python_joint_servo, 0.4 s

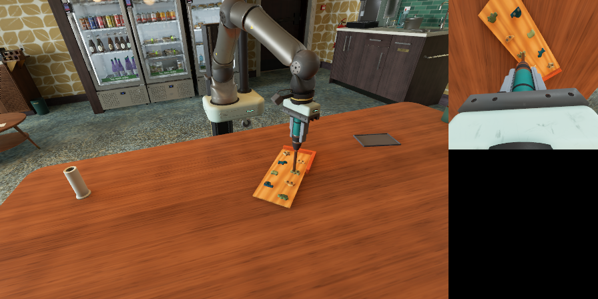R joints 3 43 21 78 -15 62 -83, 639 113 158, 0 2 -100, -97 -24 0, 33. Torso joints 472. Base. Camera 1218 -241 522, -84 15 -53, 22 97 -8
arm.servo_j([0.049, 0.747, 0.373, 1.367, -0.265, 1.078, -1.455])
arm.gripper.move(0.033)
torso.move(0.472)
base.move(0.000, 0.000, 0.000)

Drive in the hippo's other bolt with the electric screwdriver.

arm.servo_j([0.052, 0.756, 0.373, 1.375, -0.262, 1.060, -1.456])
arm.gripper.move(0.023)
